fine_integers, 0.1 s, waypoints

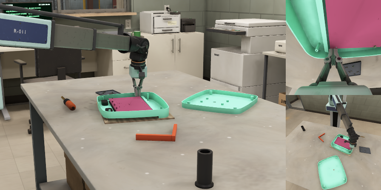R 780 445 41, 3 16 -99, -98 20 0, 0. Base. Camera 56 -1239 473, 40 89 -23, 91 -41 -1
77974,44514,4104,-19113,23309,1557,0,0,0,0

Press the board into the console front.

77955,44553,4087,-19143,23343,1534,0,2,21,12
